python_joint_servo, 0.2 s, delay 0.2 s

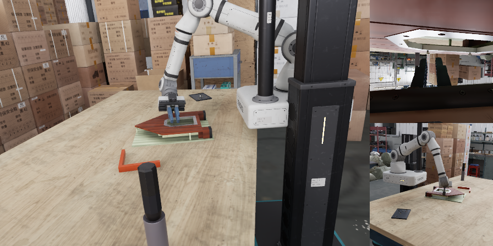R joints -74 58 98 56 76 14, 17 483 69, -88 -16 -44, 23 -96 -12, 14. Torso joints 503. Base. Camera -1004 390 427, 94 5 -34, 2 -100 -8
arm.servo_j([-1.283, 1.014, 1.717, 0.972, 1.322, 0.237])
arm.gripper.move(0.014)
torso.move(0.503)
base.move(0.000, 0.000, 0.000)

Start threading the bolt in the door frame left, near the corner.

arm.servo_j([-1.339, 0.931, 1.758, 0.819, 1.227, -0.195])
